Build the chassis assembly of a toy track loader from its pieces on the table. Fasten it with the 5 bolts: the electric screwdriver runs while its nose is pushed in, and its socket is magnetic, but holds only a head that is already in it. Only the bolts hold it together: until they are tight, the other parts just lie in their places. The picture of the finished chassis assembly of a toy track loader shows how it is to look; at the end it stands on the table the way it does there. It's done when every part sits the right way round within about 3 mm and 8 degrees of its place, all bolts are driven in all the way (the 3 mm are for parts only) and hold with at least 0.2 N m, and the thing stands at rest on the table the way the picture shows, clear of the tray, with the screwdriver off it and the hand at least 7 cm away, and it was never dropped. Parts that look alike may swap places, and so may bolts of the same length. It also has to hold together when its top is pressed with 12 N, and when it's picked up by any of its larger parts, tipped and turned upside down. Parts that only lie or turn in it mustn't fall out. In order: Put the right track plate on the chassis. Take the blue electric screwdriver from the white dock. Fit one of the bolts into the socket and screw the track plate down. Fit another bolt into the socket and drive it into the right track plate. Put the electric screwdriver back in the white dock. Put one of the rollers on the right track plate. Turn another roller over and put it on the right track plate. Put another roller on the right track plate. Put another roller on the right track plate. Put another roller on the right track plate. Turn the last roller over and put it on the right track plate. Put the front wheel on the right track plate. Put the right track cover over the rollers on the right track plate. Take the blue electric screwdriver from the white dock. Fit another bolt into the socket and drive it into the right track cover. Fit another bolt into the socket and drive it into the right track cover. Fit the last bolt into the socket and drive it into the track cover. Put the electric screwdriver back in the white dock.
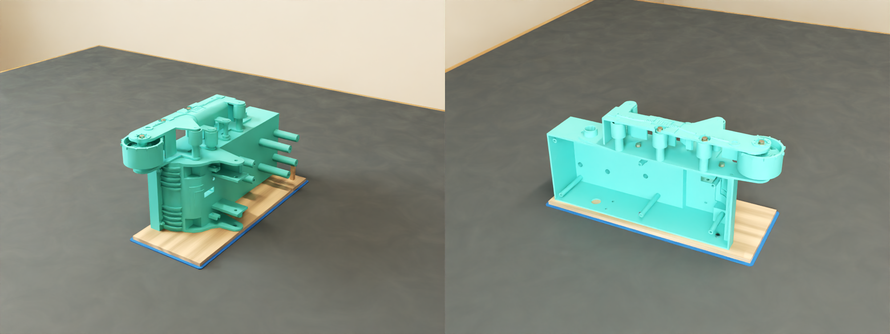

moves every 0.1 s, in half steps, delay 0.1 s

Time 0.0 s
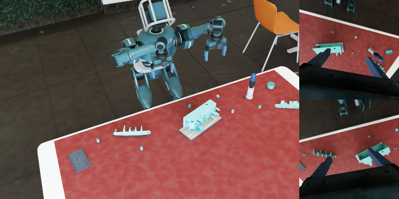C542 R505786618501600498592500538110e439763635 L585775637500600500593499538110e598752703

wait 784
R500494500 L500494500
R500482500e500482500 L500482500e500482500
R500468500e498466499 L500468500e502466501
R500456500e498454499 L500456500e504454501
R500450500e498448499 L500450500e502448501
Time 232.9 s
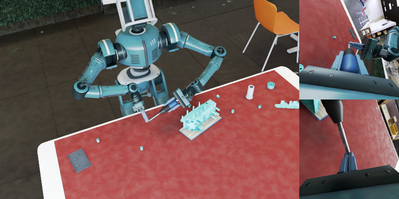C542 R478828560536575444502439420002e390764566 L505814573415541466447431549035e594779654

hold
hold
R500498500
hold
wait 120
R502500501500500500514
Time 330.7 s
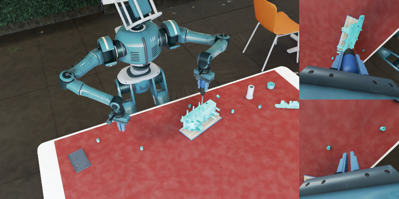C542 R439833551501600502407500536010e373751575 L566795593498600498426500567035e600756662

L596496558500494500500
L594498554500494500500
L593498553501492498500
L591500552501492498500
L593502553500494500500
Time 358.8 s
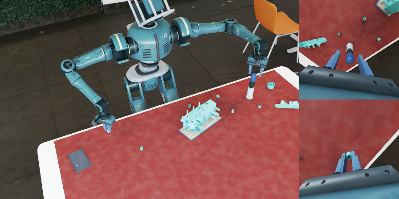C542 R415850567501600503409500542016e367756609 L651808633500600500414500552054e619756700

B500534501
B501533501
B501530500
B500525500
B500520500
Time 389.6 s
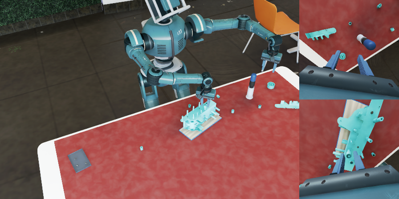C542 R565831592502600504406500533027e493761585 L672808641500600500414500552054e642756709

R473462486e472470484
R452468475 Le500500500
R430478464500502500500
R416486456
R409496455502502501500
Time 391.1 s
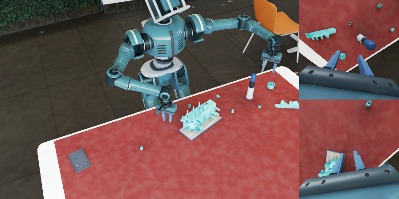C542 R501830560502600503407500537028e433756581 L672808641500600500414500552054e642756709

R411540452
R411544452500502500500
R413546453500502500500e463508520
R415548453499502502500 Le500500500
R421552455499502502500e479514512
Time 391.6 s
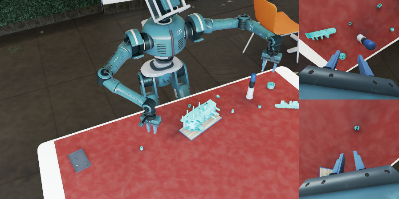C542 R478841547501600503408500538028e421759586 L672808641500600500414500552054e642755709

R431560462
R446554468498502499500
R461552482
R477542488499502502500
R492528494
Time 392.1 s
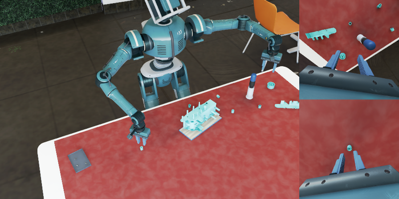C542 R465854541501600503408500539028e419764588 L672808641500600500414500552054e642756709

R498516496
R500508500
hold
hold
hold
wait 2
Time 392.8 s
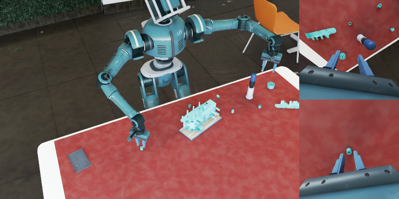C542 R465857540501600503408499540028e421766587 L672808641500600500414500552054e642756709

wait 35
R500502500
R500506500
R501512498
R500516497
R501518498
R500518500
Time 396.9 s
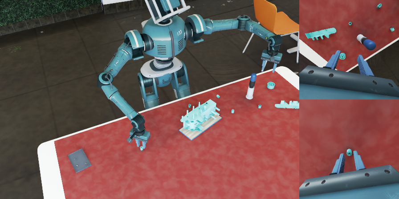C542 R465860540501600503408499540028e422767587 L672808641500600500414500552054e642756709

R500514500
R500508500
hold
hold
R500500500500500500472
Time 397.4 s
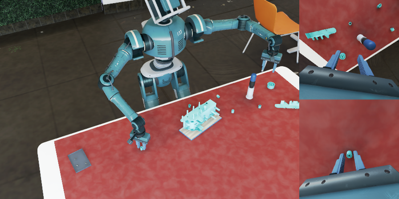C542 R465863540501600503408499540028e423768587 L672808641500600500414500552054e642756709

hold
hold
hold
hold
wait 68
R500498500 L497500498
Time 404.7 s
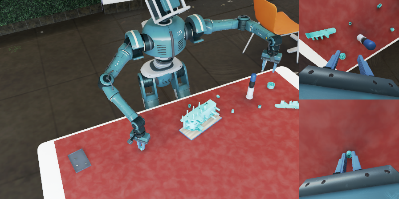C542 R465863540501600503408499540016e423768587 L672808641500600500414500552054e642756709

R500492500 L486500495499500504500
R502484501500500497500 L468500489500498510496
R507470508499496492500 L438502480500498517500
R515458516500492483500 L414502469501498523493
R529448528500486470500 L396500463500496527500
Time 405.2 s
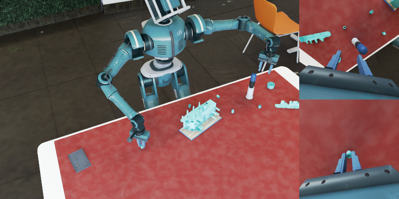C542 R466857542507600502407505537016e418766589 L660808637489599500414490551047e642757707

R542440541497480456500 L388498460500496530496
R551440552496476448500 L389498459501496533500
R557444557493476442500 L390498457501496533496
R561448562491476441500 L390498457501496533500
R563448566488476439500 L386500459501496533497
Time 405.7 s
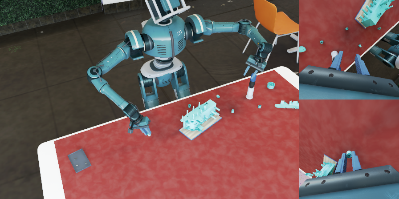C542 R481842555550587503414548517016e403764601 L630808625462592499419466547039e643761700

R565452570485478439500 L385500461501496533500
R565454570482480440500 L386500459501496533496e499516464
R562454570482482440500 L385498458502496534500
R559454568480484439500 L385498458504496532500
R562454568478486439500 L386500459502496531500
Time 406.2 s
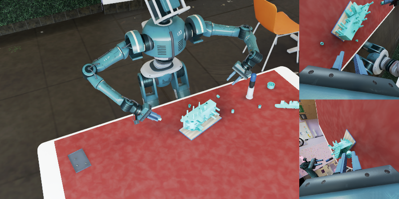C542 R497831571584554505446584495016e396766609 L603807616438579499429445544032e642765692

R564454564475490439500 L390502461501496533497
R566454563475494439500 L390500464501498533500
R563454559474496441500 L388500463502498531500
R565452553474498441500e529586518 L387498465502496531500
R565454547476502445500 L385498468504496532500
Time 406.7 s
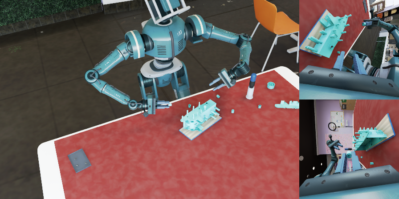C542 R514818587600504505498596472016e397780615 L573807606419558499446426541029e639774680

R558460535480504456500 L389498468504498532500
R548468525487502471500 L392498468502498531500
R534480515492500484500 L395500468502498528500
R520490507 L398502473503498527500
R509498501498500499500 L413506481502498521500
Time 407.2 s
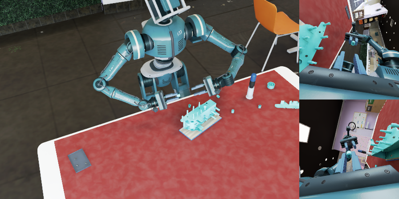C542 R527810594597475505525588460016e407799619 L541806597405531499471412538029e627789665

L432508488501498513500
L458508494
L478504496
L493502500
hold
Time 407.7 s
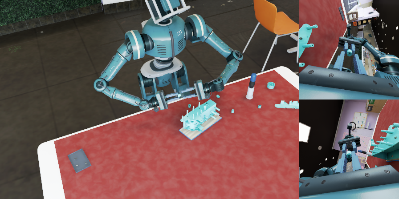C542 R528809594597475505525588460016e407799618 L530808595403526498476410537029e622793661

hold
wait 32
L498500499
L496500499
L490500500
L487502501
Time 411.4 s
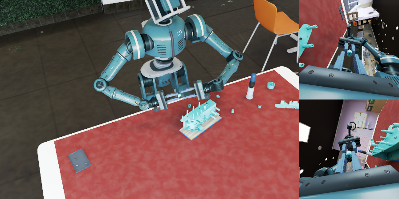C542 R528809594597475505525588460016e407799618 L530808595403526498475410537029e622794661

L484502501
L484504501
L487504501
L493504500
hold
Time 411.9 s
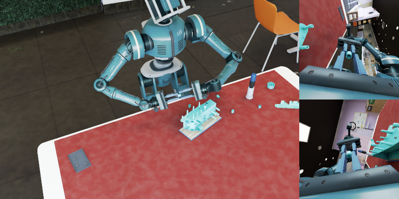C542 R528809594597475505525588460016e407799618 L526808595403526498475411537029e620794659

hold
L500500500499500502472
hold
hold
hold
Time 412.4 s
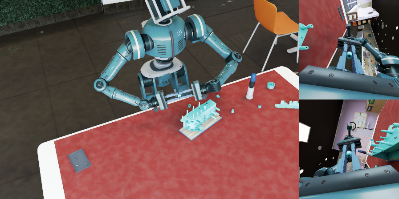C542 R528810594597475505525588460016e407799618 L526809595403525498476410538017e620795659

hold
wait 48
R500500500500500500515
R500500500500500500513
hold
hold
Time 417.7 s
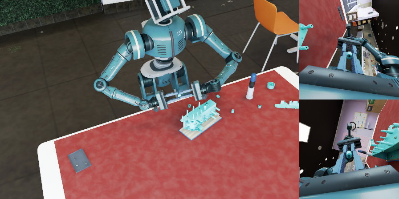C542 R528809594597475505525588460029e407799619 L526808595403525498476411538016e620795659

hold
R496500499 L503500500501500498500
R490502500 L508498499501500496500
R478508496500500507500 L516500495501500488500e515474493
R463516493500500517500 L526506492502500477500
R449524485500500534500 L535510486501500461500
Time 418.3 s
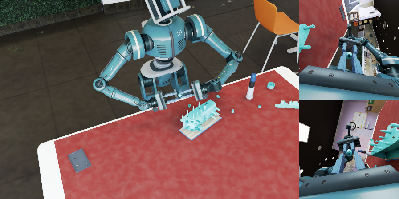C542 R526810594597476505523588460029e405797619 L527809594404529498473411537016e622792659

R441530476499500549500 L539516481501500448500
R435532470499500559500 L541518478501500444500
R433532466498498563500 L541520475501500441500
R434528464498498563500 L538520476503500442500
R439526465497500558500 L532520476502500447500
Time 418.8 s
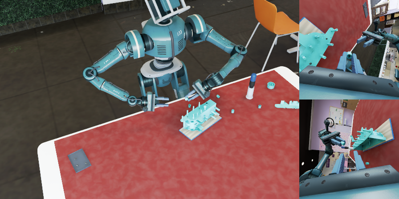C542 R508819587596526506479588458029e393768615 L539814589429571499434434536016e624772648

R442524467498502553500 L530518480501500451500
R443526466498500553500 L530520480501500451500
R440528461500500557500 L531522478501498448500
R433530453500500562500 L531526478502500447500
R428528450499502566500 L531530478501500448500
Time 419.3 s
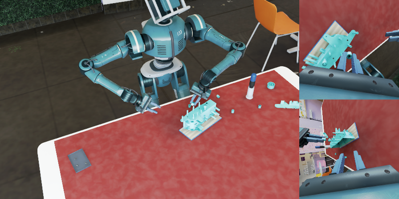C542 R493825578575566505442569457029e392761615 L547819584464593499412466535016e618763639

R425526447498502570500e524498463 L526532482500500456500
R423526449498500570500 L518534489499500467500
R427524451498500568500 L511530495500500480500
R430520456498500560500 L504524498500500490500
R446512465497500548500 L501514498
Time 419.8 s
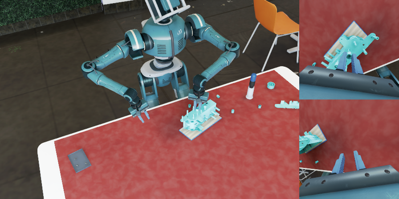C542 R470832564519598502412518457029e400762604 L553828580499600500406499534016e607758630

R465508480499500532500 L500508500
R483504490501500518500 L500504500
R492502497 L500504500
hold
hold
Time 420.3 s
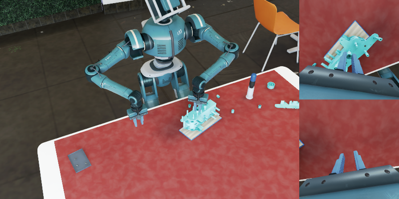C542 R463833559498600502410499457029e403762601 L553830579500600500406500535016e607759630

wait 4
L502502501
hold
L500500500
hold
hold
hold
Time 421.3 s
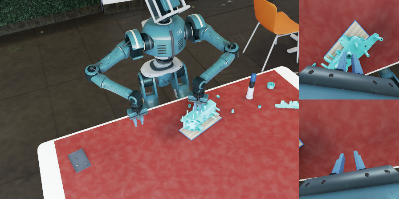C542 R463833560498600502410499457029e403763601 L553830579500600500406500535016e607759630

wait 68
L499502502
L500506503
L499510504
L500510503
L500508500
L500506500
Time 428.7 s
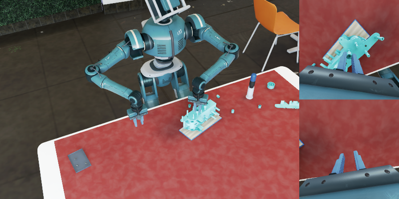C542 R463833560498600502410499457029e403763601 L553832580500600500406500535016e607760630

L500508500
L500508500
L500508500
L500508500
L500510500
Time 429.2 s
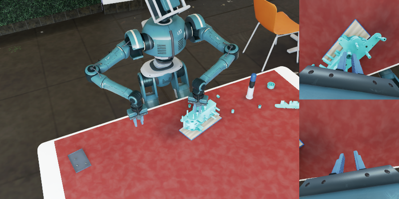C542 R463833560498600502410499457029e403763601 L553833580499600500406500535016e607761630

L500510500
L500510500
L500508500
L500508500
hold
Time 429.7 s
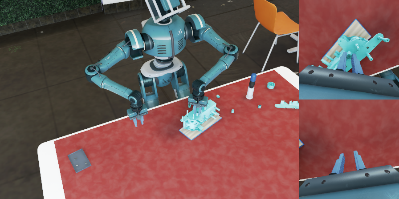C542 R463833560498600502410499457029e403763601 L553836580500600500406500535016e607762630

hold
L500502500
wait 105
L500502500500500500515
L500502500500500500511
hold
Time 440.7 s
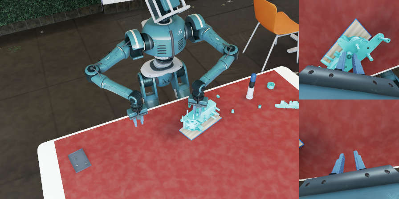C542 R463833560498600502410499457029e403763601 L553837580500600500406500535025e607762630

hold
L500498500
L499492502
L498482506
L497470520
L496464539
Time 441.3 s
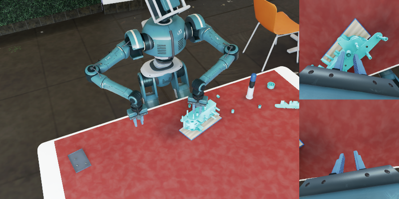C542 R463833560498600502410499457029e403763601 L553834581499600500406500535027e607762630

L492464561500502500500
L489472579502504501504
L487484589
L485502595500504500500
L485522595
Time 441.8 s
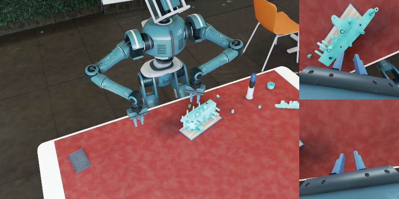C542 R463833560498600502410500457029e403763601 L550828602499600499407500537031e616758637

L485540591503504500500
L489556583e507528510
L491568573502504501503
L493574557
L495576541500502500495
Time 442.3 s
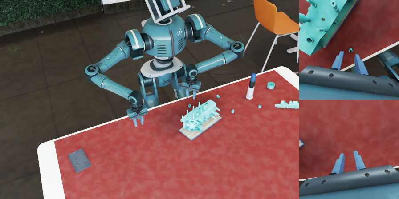C542 R463833560498600502410499457029e403762601 L547840621499600500408499540034e618763640

L498572523
L497562510
L499550504
L499536502e492516497
Re500494497 L500524503
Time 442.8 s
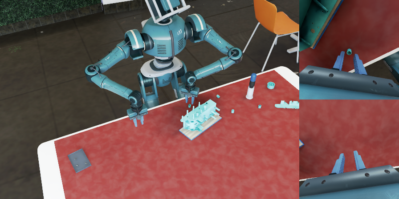C542 R463833560498600502410499457029e403763601 L546858626499600500408499540029e616775641

L500512500
L500504500
hold
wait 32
L500502500
L500504500
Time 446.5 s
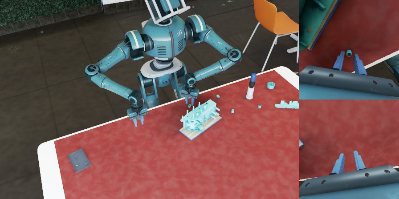C542 R463833560498600502410499457029e403762600 L546859626499600500408499540029e616776641

L502508501
L502514501
L503518502
L500518503
L500516503
